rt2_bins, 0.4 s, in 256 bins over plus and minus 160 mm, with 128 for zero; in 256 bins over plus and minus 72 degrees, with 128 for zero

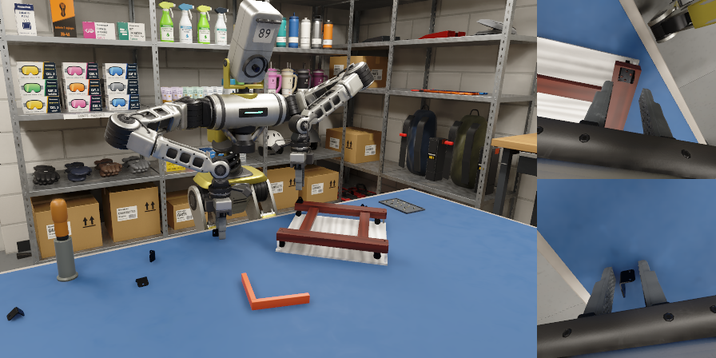R 314 -232 14, 0 0 -100, 97 -23 0, 31. L 297 79 121, 2 3 -100, -69 73 1, 35. Base. Camera 1376 -726 507, -82 51 -26, 53 85 1

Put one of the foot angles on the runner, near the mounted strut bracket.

0 128 128 128 128 128 128 197 128 128 128 128 128 128 174 128 128 128
